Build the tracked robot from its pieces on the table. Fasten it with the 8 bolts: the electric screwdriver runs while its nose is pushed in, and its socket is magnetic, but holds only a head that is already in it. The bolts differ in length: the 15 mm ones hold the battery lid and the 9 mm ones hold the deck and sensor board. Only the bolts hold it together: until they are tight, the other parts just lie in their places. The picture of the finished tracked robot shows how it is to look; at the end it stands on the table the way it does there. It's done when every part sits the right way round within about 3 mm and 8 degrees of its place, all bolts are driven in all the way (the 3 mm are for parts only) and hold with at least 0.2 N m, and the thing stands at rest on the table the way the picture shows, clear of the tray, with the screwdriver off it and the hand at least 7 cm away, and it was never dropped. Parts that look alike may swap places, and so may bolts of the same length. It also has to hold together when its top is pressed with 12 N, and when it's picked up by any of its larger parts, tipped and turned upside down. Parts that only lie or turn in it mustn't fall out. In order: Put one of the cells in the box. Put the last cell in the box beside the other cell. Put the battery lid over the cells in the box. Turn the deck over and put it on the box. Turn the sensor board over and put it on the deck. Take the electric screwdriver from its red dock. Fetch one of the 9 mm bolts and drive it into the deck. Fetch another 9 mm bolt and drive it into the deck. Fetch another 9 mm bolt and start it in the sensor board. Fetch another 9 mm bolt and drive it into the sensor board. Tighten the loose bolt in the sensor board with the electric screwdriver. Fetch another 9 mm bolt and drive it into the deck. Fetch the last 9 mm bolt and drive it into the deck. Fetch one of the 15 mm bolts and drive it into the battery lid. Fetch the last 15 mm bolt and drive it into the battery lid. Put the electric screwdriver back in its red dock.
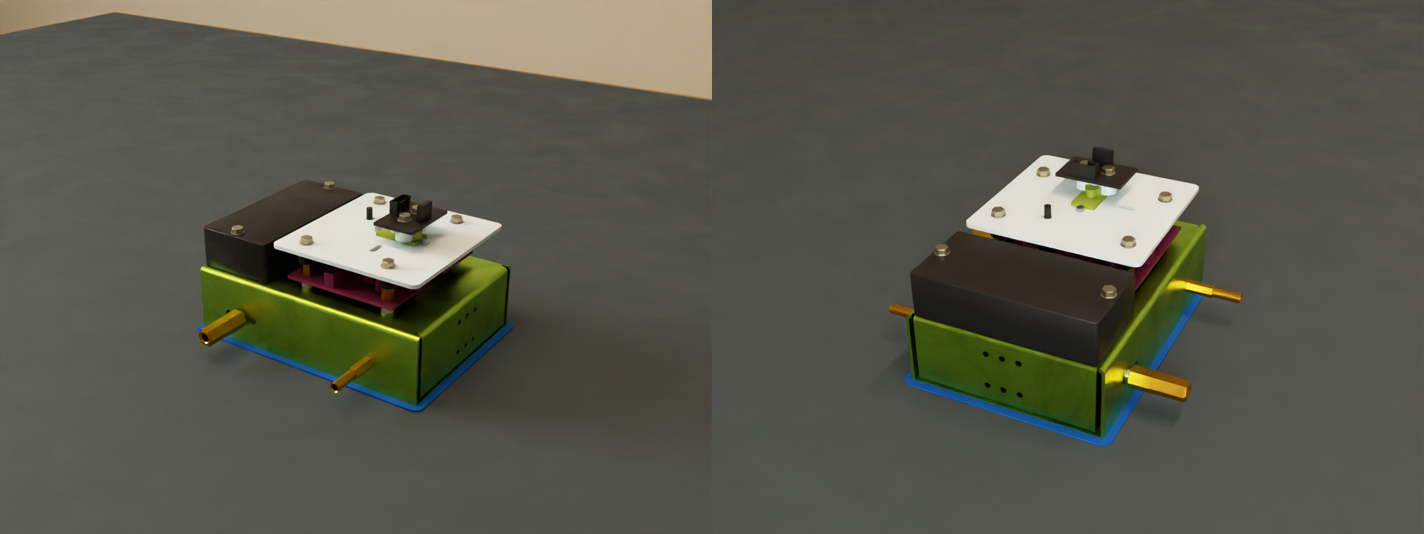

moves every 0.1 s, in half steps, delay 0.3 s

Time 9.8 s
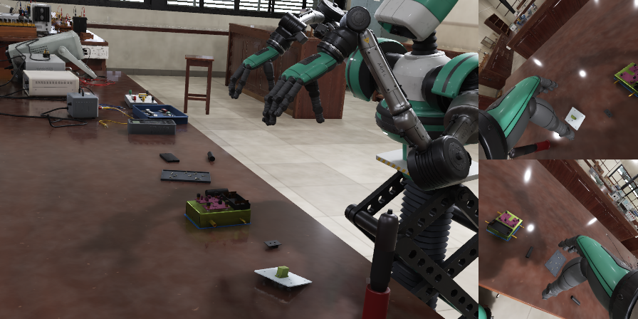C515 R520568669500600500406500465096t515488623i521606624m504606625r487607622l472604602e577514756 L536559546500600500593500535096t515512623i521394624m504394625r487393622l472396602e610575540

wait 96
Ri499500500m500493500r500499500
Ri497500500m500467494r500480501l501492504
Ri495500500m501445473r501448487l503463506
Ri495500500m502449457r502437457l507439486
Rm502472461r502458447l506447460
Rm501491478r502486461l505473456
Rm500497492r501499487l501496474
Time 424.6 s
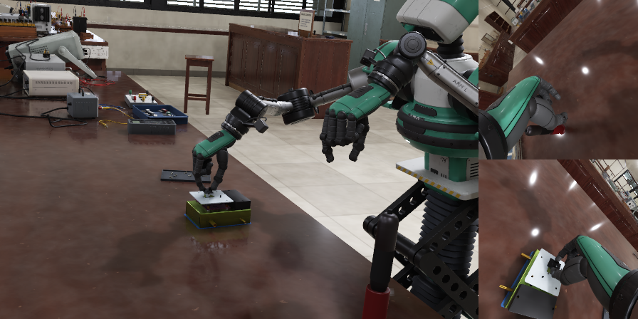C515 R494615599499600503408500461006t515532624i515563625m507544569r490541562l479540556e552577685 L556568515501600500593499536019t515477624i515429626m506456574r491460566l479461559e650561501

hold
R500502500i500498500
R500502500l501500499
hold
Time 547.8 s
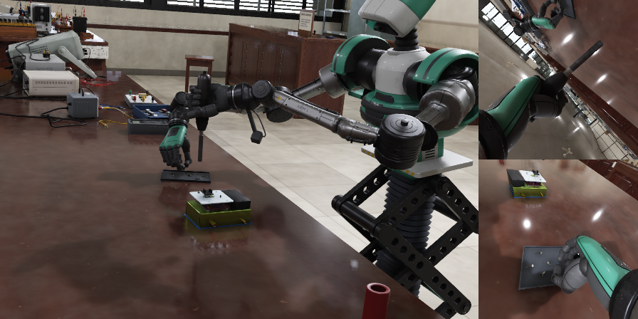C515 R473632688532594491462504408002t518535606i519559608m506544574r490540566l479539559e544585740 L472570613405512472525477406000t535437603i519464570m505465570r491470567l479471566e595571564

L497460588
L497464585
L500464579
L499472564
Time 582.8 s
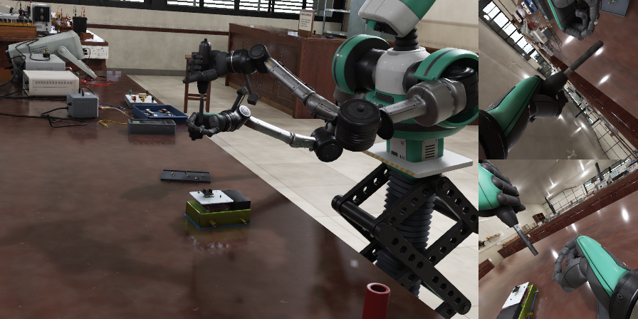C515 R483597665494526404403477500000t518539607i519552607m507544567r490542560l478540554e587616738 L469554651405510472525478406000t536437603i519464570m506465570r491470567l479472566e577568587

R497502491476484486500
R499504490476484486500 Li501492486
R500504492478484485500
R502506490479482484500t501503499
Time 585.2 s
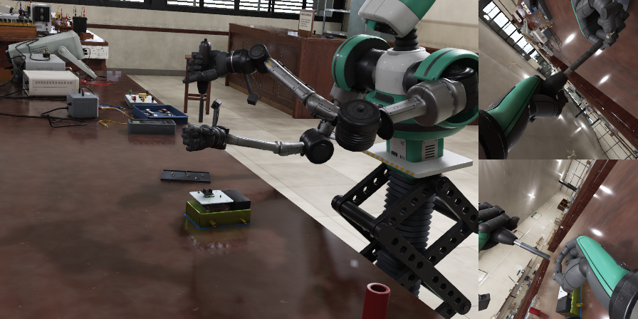C515 R485593654526476407404500473000t518540606i519552608m507544567r490542560l478540554e577615728 L469554651405510472525478406000t536437603i520464570m505465570r491470567l479472566e577568587

hold
hold
hold
hold
hold
Li501492486m500490485
Rt500502499
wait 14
Li500492486
hold
hold
hold
hold
Rt500503499
R501498501500506500500i501497498m500500499r500500499 Li501493486
R501498501500512500500t500504498l500501499
R503498503500518500500i501496498m500500498r500501498l500501498
R503496503500520500500
R501496501500522500500m500500498e528508507
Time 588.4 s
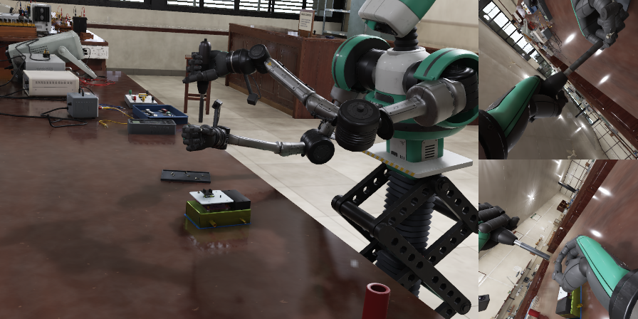C515 R485593654524476406403500476000t518540606i519552608m507544567r490542559l478540554e578615728 L469554651405510472525478406000t535437603i519464570m505465570r491470567l479472566e577568587

R501496501500522500500r500500499e523504516 Lr499490484
R501498501500520500500
R501496501499516501500
R501498499499510501500
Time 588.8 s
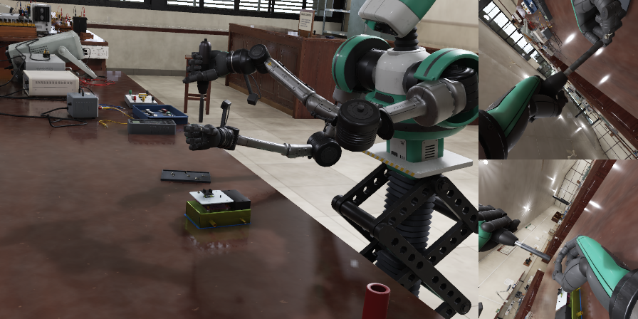C515 R485593654509476403400500490000t518540606i519552608m507544565r490542558l478541552e583617728 L469554651405510472525478406000t535437603i520464570m505465570r491470567l479472566e577568587

R501498499 Li501493486
Lm500490485
hold
hold
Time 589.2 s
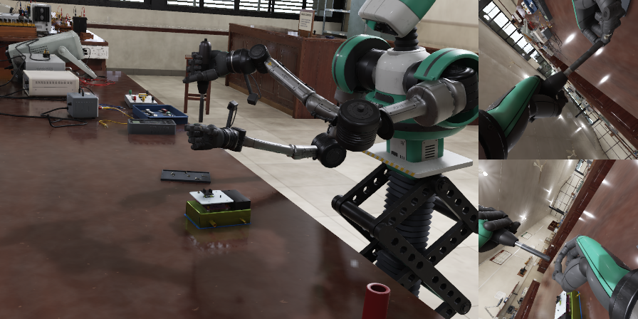C515 R484593654500476403400500500000t518540606i519552608m507544564r490542557l478541552e587618729 L469554651405510472525478406000t535437603i520464570m505465570r491470567l479472566e577568587

hold
hold
hold
hold
Li502493486r499490483
hold
hold
hold
hold
hold
Li501492486
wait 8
Li501492486
hold
hold
hold
hold
hold
hold
hold
Li500492486
hold
hold
hold
hold
hold
hold
Li501493486
hold
R500496500500502500500
R500494500 Lr498490483
R501494501500502500500e500498511
R501496501
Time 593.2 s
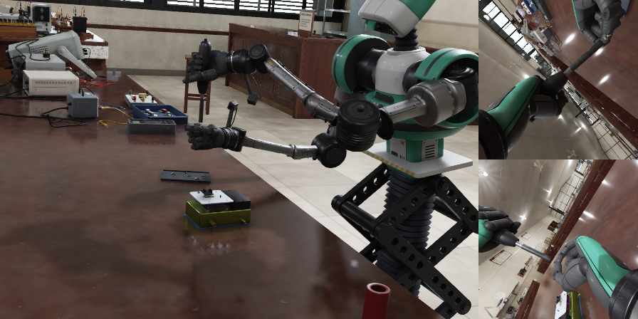C515 R484593654500476403400500500000t518540606i519552608m507544564r490542557l478541552e587618729 L469554651405510472525478406000t535437603i520464570m506465570r491470567l479472566e577568587

R500494500500502500500
R500492500500504500500
R501492499500512500500
R503494500500516500500
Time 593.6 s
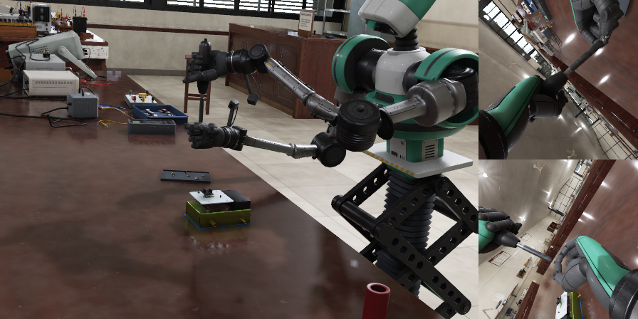C515 R484592654499476403400500502000t518540606i519552608m507544564r490542557l478541552e587618730 L469554651405510472525478406000t535437603i520464570m506465570r491470567l479472566e577568587

R503496500500514500500
R503496500 Li502493486
R500496500499498499500
R500498500500490500500
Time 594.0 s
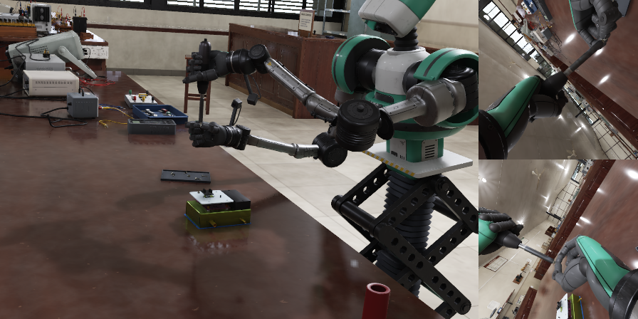C515 R484591654492476403400500509000t518540606i519552608m507544564r490542557l478541552e589618731 L469554651405510472525478406000t535437603i520464570m506465570r491470567l479472566e577568587

R499498501500486500500
R500498500500482500500 Lm499490485r499490484
R500498500500480500500
R500498500500482500500 Li501492486
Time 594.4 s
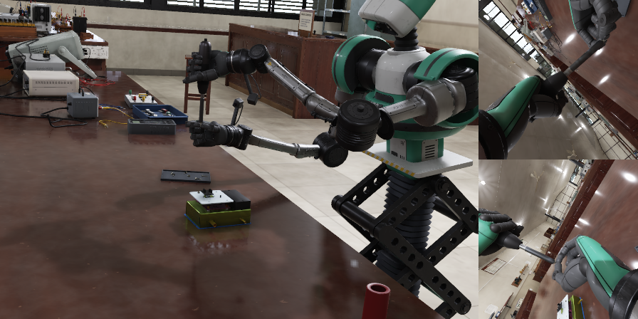C515 R484590654493476403400500507000t518540606i519552608m507544564r490542557l478541552e588618731 L469554651405511472525478406000t536437603i520464570m506465570r491470567l479472566e577568587

R499498501500484500500
hold
R501498501500502500500
R503498500500512500500
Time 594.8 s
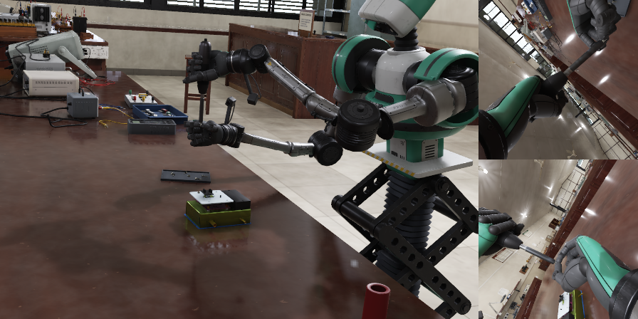C515 R484590654506476403400500494000t518540606i519552608m507544564r490542557l478541552e583616731 L469554651405511472525478406000t536437603i520464570m505465570r491470567l479472566e577568587

R503498500500516500500
R503498500500516500500
R503498500500514500500
R503498500
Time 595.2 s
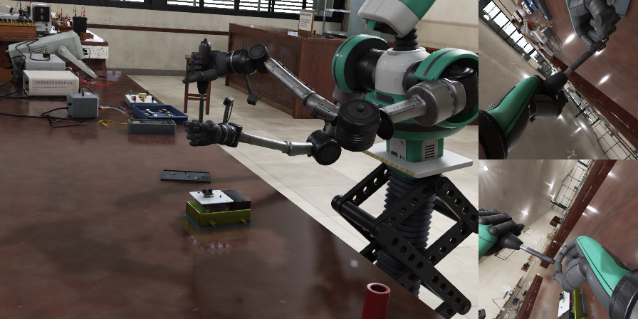C515 R484590654505476403400500495000t518540606i519552608m507544564r490542557l478541552e584617731 L469554651405511472525478406000t536437603i520464570m505465570r491470567l479472566e577568587

R503500500500500500500
R501504501500494500500 Lm500490485r499490483
R500508500
R500510500
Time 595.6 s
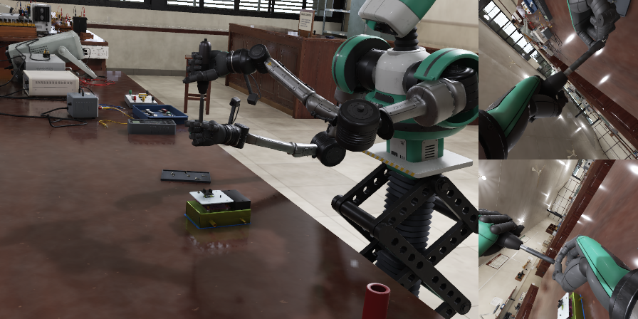C515 R484590654496476403400500504000t518540606i519552608m507544564r490542557l478541552e587617731 L469554651405511472525478406000t536437603i520464570m505465570r491470567l479472566e577568587

R503508500
R503506500t501503499i500497498
R501506501t500504499i500497499 Li501492486
R500506500t500504498
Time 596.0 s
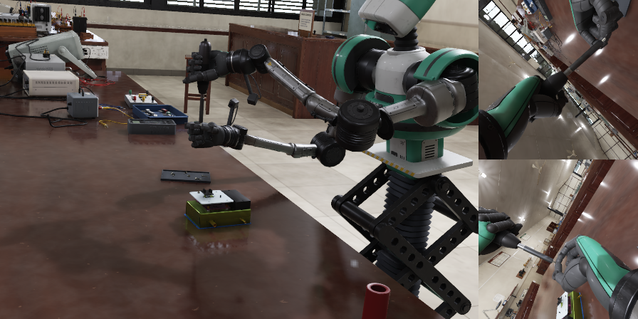C515 R484592654498476403400500502000t518541606i520551607m507544564r490542557l478541552e587618730 L469554651405511472525478406000t536437603i520464570m505465570r491470567l479472566e577568587

hold
Rt501504498
hold
hold
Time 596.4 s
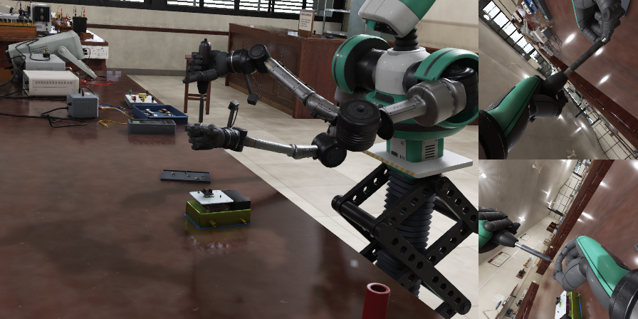C515 R484593654498476403400501502000t517541606i519551607m507544564r490542557l478541552e588618729 L469554651405510472525478406000t536437603i520464570m505465570r491470567l479472566e577568587

hold
hold
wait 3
Li500492486
hold
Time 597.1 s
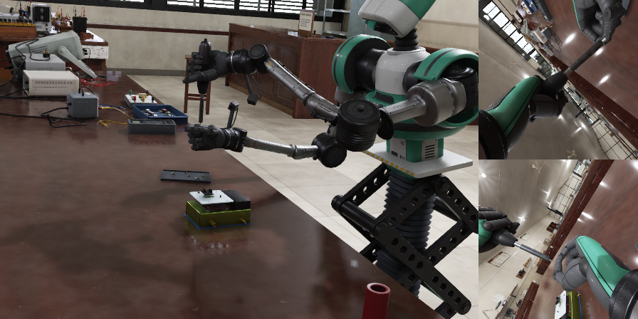C515 R484593654498476403400500502000t517541606i519551607m507544564r490542557l478541552e588618729 L469554651405510472525478406000t536437603i520464570m505465570r491470567l479472566e577568587

hold
hold
hold
hold
Li501492486
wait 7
Li502493486
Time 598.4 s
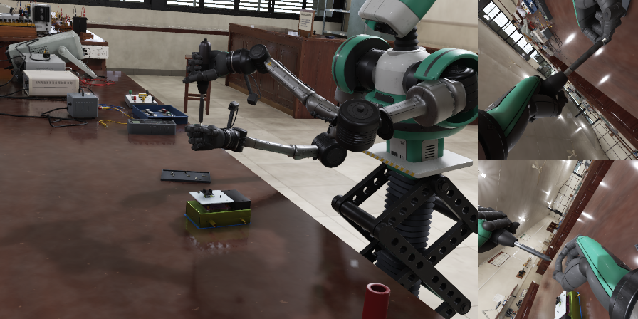C515 R484593654498476403400500502000t517541606i519551607m507544564r490542557l478541552e588618729 L469554651405510472525478406000t535437603i519464570m505465570r491470567l479472566e577568587

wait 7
Li501492486
hold
hold
hold
hold
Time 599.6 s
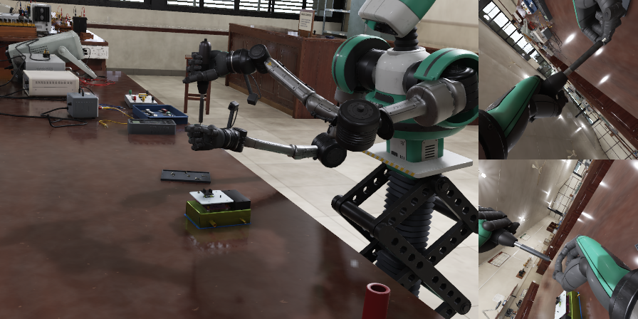C515 R484593654498476403400500502000t517541606i519551607m507544564r490542557l478541552e588618729 L469554651405510472525478406000t536437603i520464570m505465570r491470567l479472566e577568587

hold
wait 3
Lr498490484
hold
hold
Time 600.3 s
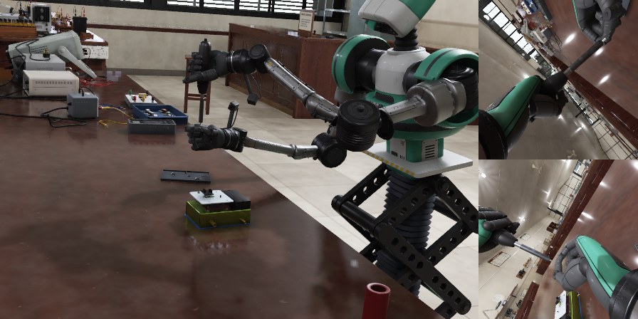C515 R484593654498476403400500502000t517541606i519551607m507544564r490542557l478541552e588618729 L469554651405510472525478406000t536437603i520464570m505465570r491470567l479472566e577568587

Li500492486
hold
hold
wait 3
Li501493486
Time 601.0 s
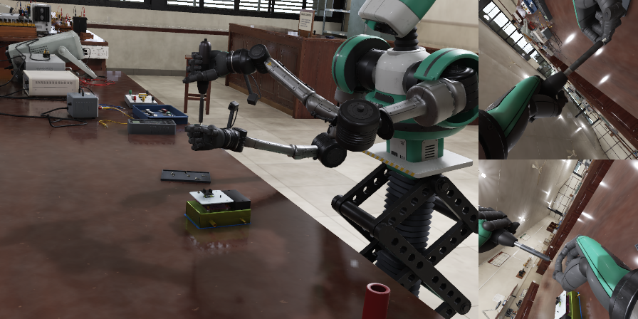C515 R484593654498476403400500502000t517541606i519551607m507544564r490542557l478541552e588618729 L469554651405510472525478406000t535437603i519464570m505465570r491470567l479472566e577568587

Lr499490483
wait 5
Li501493486
R500500503 L503496500
R501504516t500502499i500499499m500500502r500500502l501499501 L503482500
R500510530501500501500t500500499i500502500m500499505r500500504l501498503 L503470497
R501514540504498502500t500493500i499509500m500499509r500497505l501498506 L509474481
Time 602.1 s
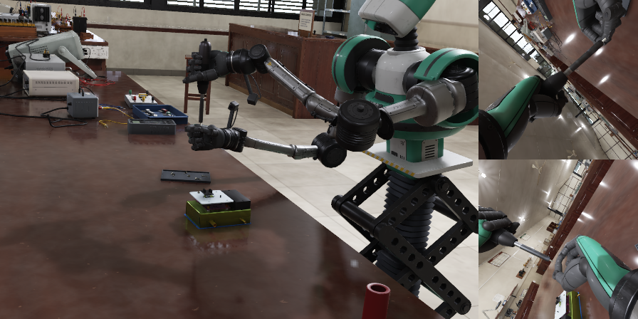C515 R484593654498476403400500502000t517541606i519551607m507544564r490542557l478541552e588618729 L469554651405510472525478406000t535437603i520464570m505465570r491470567l479472566e577568587

R500512544508496503500t500490502i499511501r500498506 L517490460m500490485
R496504537520494506500t500492501i499508500l500500504 L524512434i502493486
R492496529528490510500t500499500i500501500m500500502r500501503l500500502 L529526419
R491494522531488510500i500498500r500500502 L529534413
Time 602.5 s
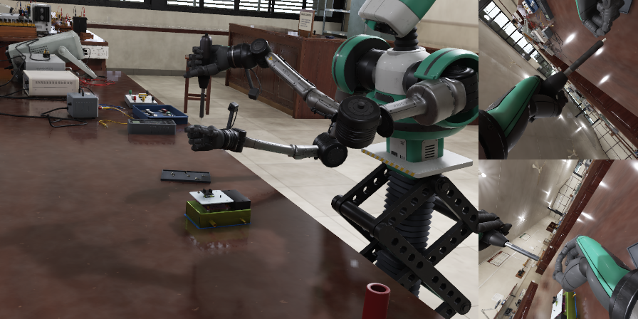C515 R484595659499477403400500501000t517540606i519554607m507543569r490541561l479539555e589618731 L470550650405510472525478406000t535437603i520464570m505465570r491470567l479472566e577566586

R491496522532486508500r500500501 L527534415
R491502522534486510500 L529534416
R491504522534488510500 L530534415
R491508522534488510500 L532536413
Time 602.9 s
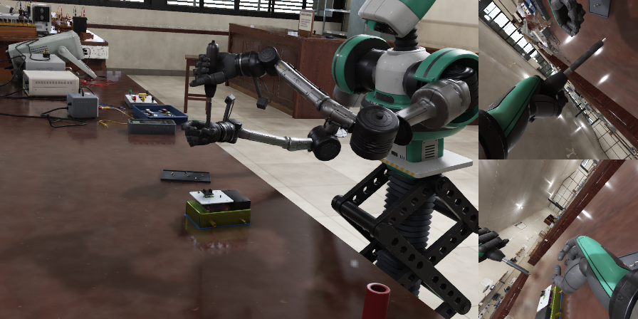C515 R483596666506495400400495494003t517534607i518560608m507543574r490540566l479539559e584614741 L476555634405510472525478406000t536437603i520464570m506465570r491470567l479472566e586570573

R491510522534488510500e466464537 L532534413i501492486
R491514519534488510500 L531534416
R491516519534488510500 L531536419
R492518518532488508500 L531536422r499490484
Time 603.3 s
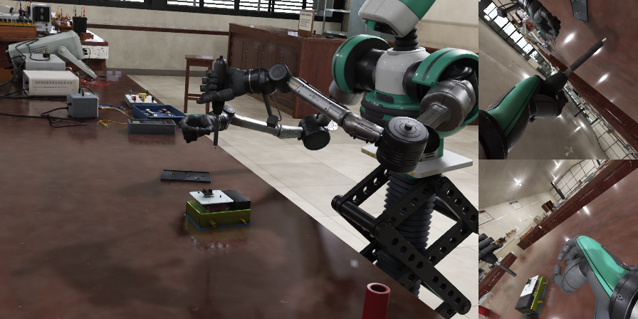C515 R481598671515520403402491483002t517535607i518559608m507543574r490540566l479539559e576608750 L482563616405510472525478406000t536437603i520464570m506465570r491470567l479472566e599572561

R491518519531488510500 L528534427
R492518518532486511500 L520532448
R492518518534488510500 L512532469
R492518518534488510500 L506536486
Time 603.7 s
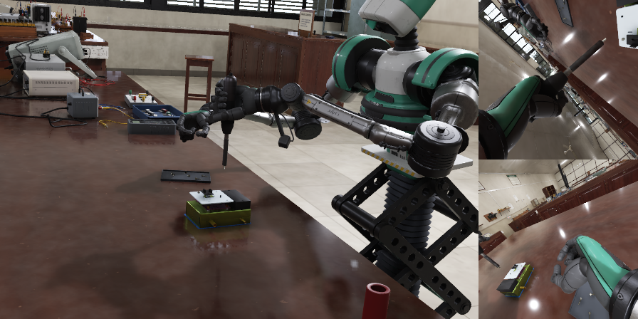C515 R479604676522546414405490471002t517535607i518559608m507543574r490540566l479539559e568599756 L489572597405510472525478406000t536437603i520464570m506465570r491470567l479472566e616570550

R492520518534488510500 L505536493
R492522518534488510500 L503532497
R492524518532488508500 L503528500
R492528518532488508500 L501516501i501492486
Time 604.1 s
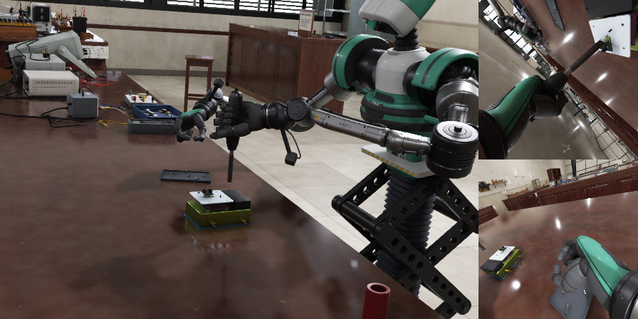C515 R478608680525564428408491461002t517535607i518559608m507543574r490540566l479539559e564595758 L491578591405511472525478406000t536437603i520464570m506465570r491470567l479472566e620570549

R492534518532488511500
R492538518532488511500
R494542517534488510500
R497546514528490507500
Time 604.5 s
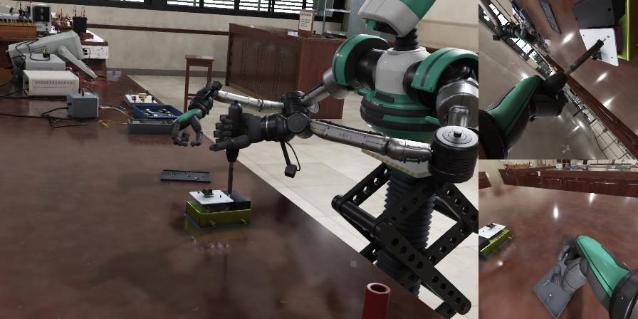C515 R476615685525583450414496450002t517535607i518559608m507543574r490540566l479539559e558590758 L492584590405510472525478406000t536437603i520464570m506465570r491470567l479472566e621572550

R498550510520492506500
R501546504513494505500
R500536500
R500520500 Li500492486
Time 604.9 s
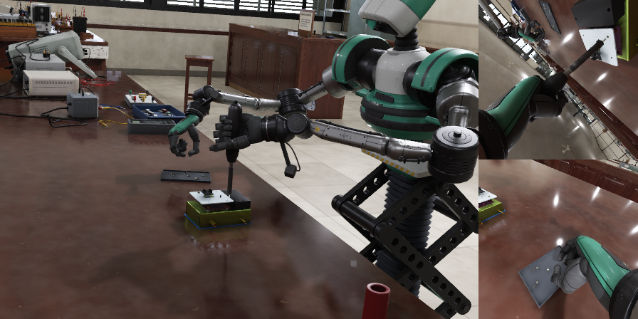C515 R474626689523593471418503443002t517535607i518559608m507543574r490540566l479539559e556589757 L492584590405511472525478406000t536437603i520464570m506465570r491470567l479472566e621572550

hold
hold
hold
hold
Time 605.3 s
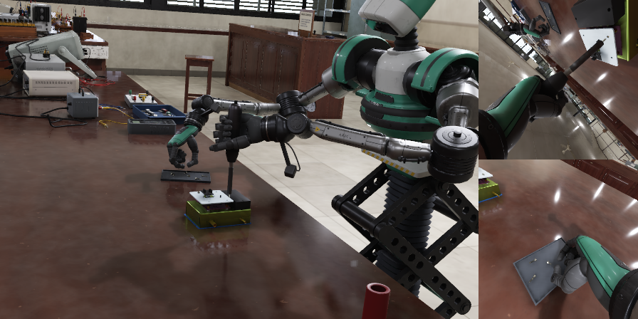C515 R474632689522594475419504441002t517535607i518559608m507543574r490540566l479539559e556590756 L492584591405511472525478406000t536437603i520464570m506465570r491470567l479472566e621572550

hold
Li501493486
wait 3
Lm500490486
hold
hold
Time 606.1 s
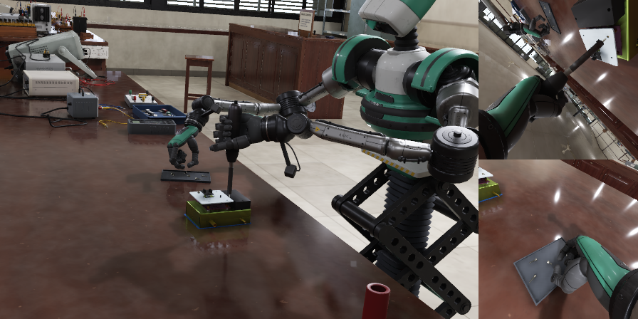C515 R474632689522594475419504442002t517535607i518559608m507543574r490540566l479539559e556590756 L492584590405511472525478406000t535437603i520464570m506465570r491470567l479472566e621572550

hold
hold
hold
Li501493486
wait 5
Lm499490485
hold
Li502493486
hold
L501498501
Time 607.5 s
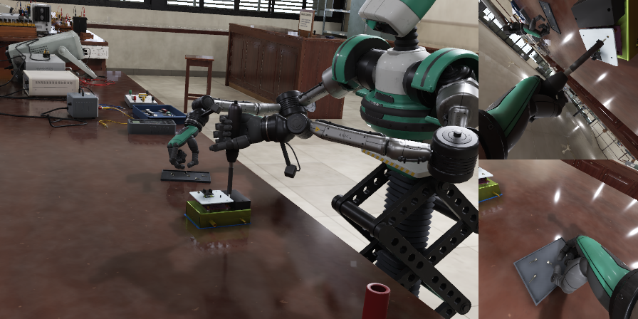C515 R474632689522594475419504442002t517535607i518559608m507543574r490540566l479539559e556590756 L492584590405511472525478406000t535437603i520464570m505465570r491470567l479472566e621572550

L498502504
L497506506
L496506504
L497504503
L499504501i501492486
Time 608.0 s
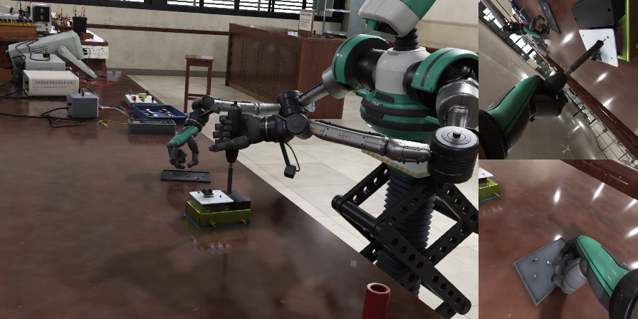C515 R474632689522594475419504442002t517535607i518559608m507543574r490540566l479539559e556590756 L491585591405511472525478406000t536437603i520464570m505465570r491470567l479472566e620573550

L500504503501500499500
L501504501
L501502501
L500504500m500490486
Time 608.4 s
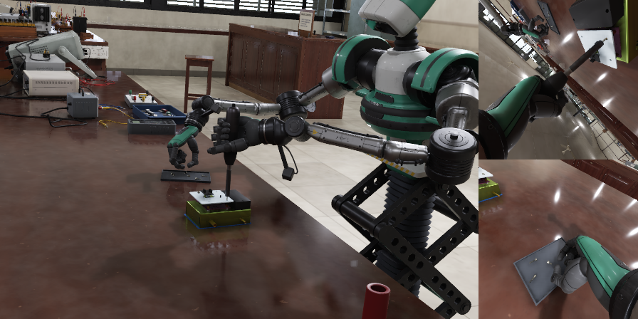C515 R474632689522594475419504442002t517535607i518559608m507543574r490540566l479539559e556590756 L491586591405511472525478406000t536437603i520464570m505465570r491470567l479472566e620574551

L500504500
L501504501
L501498501
hold
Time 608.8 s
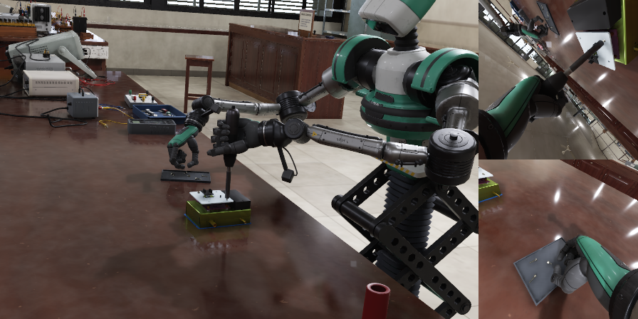C515 R474632689522594475419504442002t517535607i518559608m507543574r490540566l479539559e556590756 L491587591405511472525478406000t536437603i520464570m505465570r491470567l479472566e620574551

hold
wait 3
Li501492486
hold
hold
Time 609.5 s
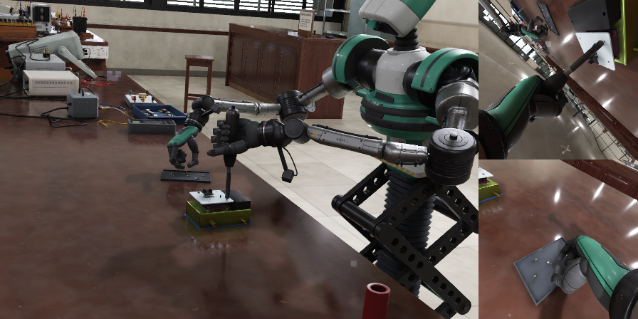C515 R474632689522594475419504442002t517535607i518559608m507543574r490540566l479539559e556590756 L491588591405511472525478406000t536437603i520464570m505465570r491470567l479472566e620574551

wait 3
Lm500490485
L500498500
L500498497
hold
L500500497
hold
L501500499
L503500500
L504500502
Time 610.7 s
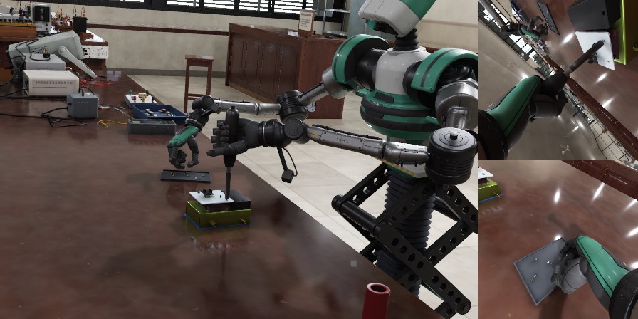C515 R474632689522594475419504442002t517535607i518559608m507543574r490540566l479539559e556590756 L490588591405511472525479406000t536437603i520464570m506465570r491470567l479472566e620574551

L503498503
L503498503
L501500504
L501500504
L500500506
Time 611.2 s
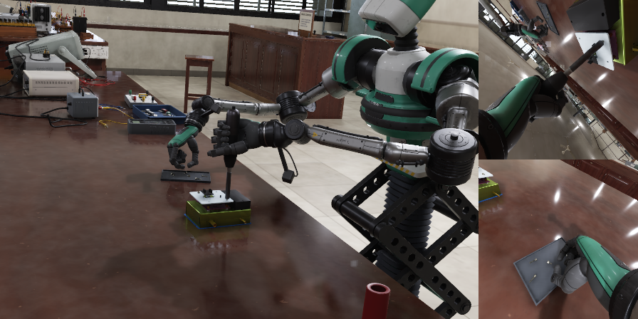C515 R474632689522594475419504442002t517535607i518559608m507543574r490540566l479539559e556590756 L491588591405511472525478406000t536437603i520464570m506465570r491470567l479472566e620574551

L498500504
hold
L497500500
L499498499
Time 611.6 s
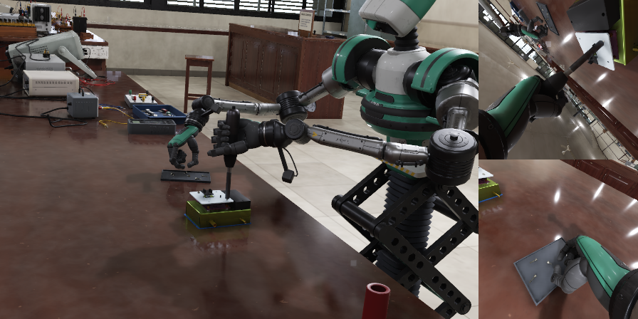C515 R474632689522594475419504442002t517535607i518559608m507543574r490540566l479539559e556590756 L491588591405511472525478406000t536437603i520464570m506465570r491470567l479472566e620574551

L499498499
L500498497
Li500492486
L501496499
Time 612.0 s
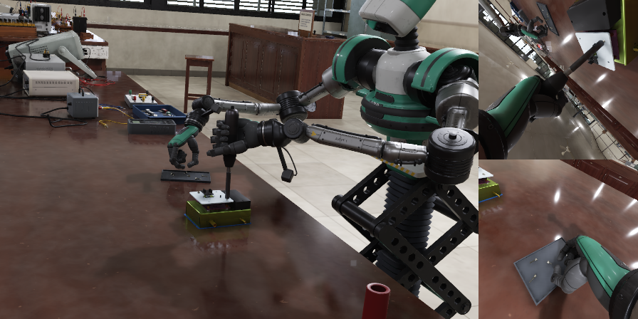C515 R474632689522594475419504442002t517535607i518559608m507543574r490540566l479539559e556590756 L490588591405511472525478406000t536437603i520464570m506465570r491470567l479472566e619574551

L503496500
hold
L503498503
Li501493486
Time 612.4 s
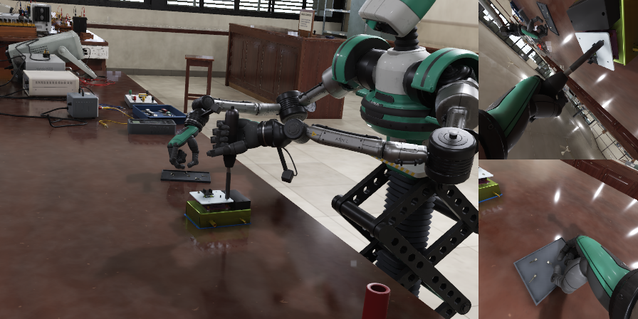C515 R474632689522594475419504442002t517535607i518559608m507543574r490540566l479539559e556590756 L490588591405511472525478406000t535437603i519464570m506465570r491470567l479472566e620574551

hold
L499500501
hold
hold
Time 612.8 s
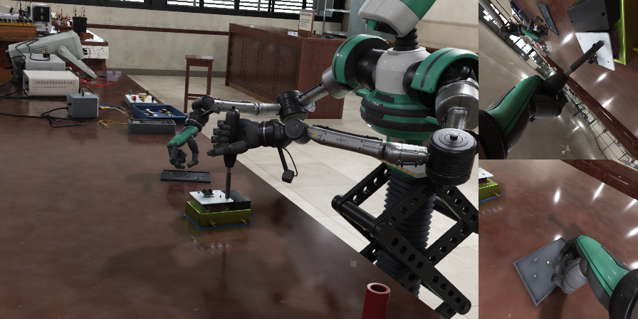C515 R474632689522594475419504442002t517535607i518559608m507543574r490540566l479539559e556590756 L491588591405511472525478406000t535437603i519464570m506465570r491470567l479472566e620574551

hold
hold
Le496472490
hold
